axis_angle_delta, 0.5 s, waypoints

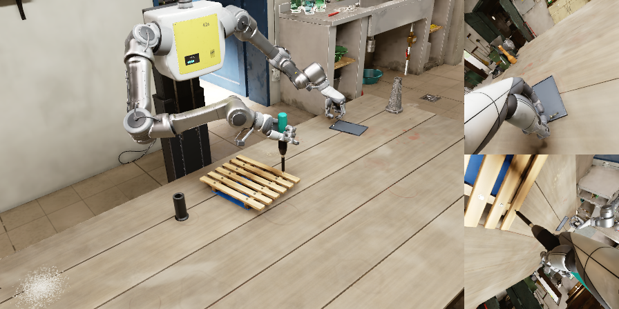R 721 -13 192, 87 42 -24, -49 74 -47, 0, tips 25 83 119, 25 77 90, 6 49 77, -12 46 76. L 479 470 37, 1 0 -100, -91 -41 -1, 0, tips 18 -39 122, 19 -62 124, 7 -47 80, -11 -43 71. Base. Camera 1603 -912 876, -71 50 -50, 61 79 -7

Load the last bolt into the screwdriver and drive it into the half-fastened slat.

right position: 0.0 -0.1 -0.9; rotation: -0.33 0.94 -0.05 0.4; thumb: 0.3 1.3 -1.0; index: 0.0 -0.3 -0.3; middle: 0.0 0.0 -0.3; ring: 0.0 0.1 -0.3
left position: 0.0 0.0 0.0; thumb: 0.0 0.0 0.0; index: 0.0 0.0 0.0; middle: 0.0 0.0 0.0; ring: 0.0 0.0 0.0
base: 0.0 0.0 0.0
